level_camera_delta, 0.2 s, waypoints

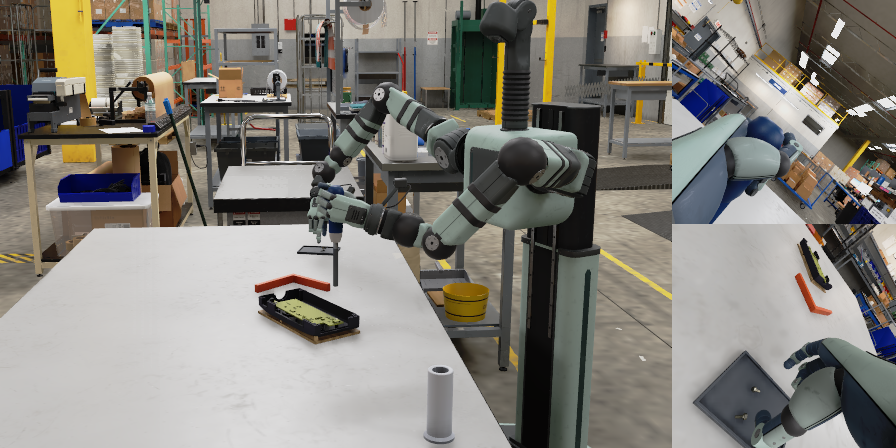R -45 545 2276, 0 100 0, -20 0 -98, 38, tips 13 5 96, 13 76 101, 6 37 62, -8 34 56. L -37 295 1630, -69 -20 69, 66 20 72, 0, tips 31 -53 87, 17 -29 65, 5 -27 63, -7 -23 59. Base. Camera 589, 0 22 98, 100 1 0

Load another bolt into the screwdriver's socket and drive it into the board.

R501500500500519500488t501510495i500491491m500500500r500501500 L500500500500500500500t497489493i500493478m500490482r499487481 B500500500
